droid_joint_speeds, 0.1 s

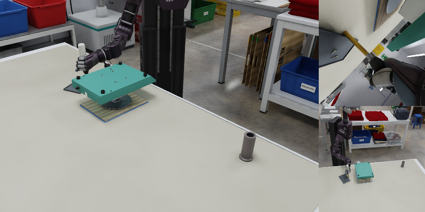R joints -22 13 24 109 -57 -53 -14, 268 -528 117, -30 -95 -9, 95 -28 -13, 0, tips 29 53 86, 17 31 58, 5 30 58, -8 26 54, -18 25 52. Torso joints 710. Base. Camera 1664 -490 705, -83 22 -51, 25 97 1

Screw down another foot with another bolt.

[-0.06, 0.02, 0.05, -0.01, 0.04, 0.04, 0.03, 1.00, 0.000, 0.000, 0.000, 0.000, 0.000, 0.000, 0.000, 0.000, 0.000, 0.000, 0.000, 0.000, 0.000, 0.000, 0.000, 0.000, 0.000, 0.000, 0.00]
